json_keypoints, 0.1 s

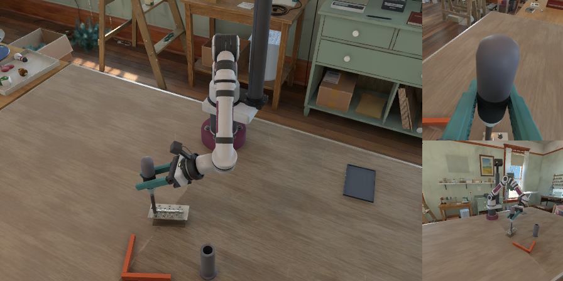R 460 -26 958, 31 -85 -43, -94 -34 -1, 34. Camera 989 457 1718, -66 -34 -67, -45 89 -1
{"arm": {"points": [422.7, 76.1, 1009.3, 485.5, -16.5, 958.2, 434.4, -34.9, 957.5]}}

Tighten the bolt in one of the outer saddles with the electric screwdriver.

{"arm": {"points": [422.4, 76.1, 1010.2, 469.3, -22.3, 958.9, 450.2, -29.2, 958.7]}}
